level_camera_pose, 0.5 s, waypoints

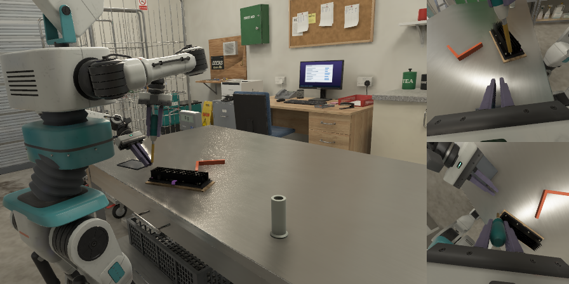R -265 285 1326, -14 98 -12, 99 14 0, 30. L -320 437 1406, 59 67 -45, -60 0 -80, 12. Base. Camera 472, -1 25 97, 100 6 0
R434571582486598488599514500030 L420609602559567455440500420012 B500500500

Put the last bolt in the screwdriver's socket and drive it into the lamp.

R433569568499600494574505567000 L420609601
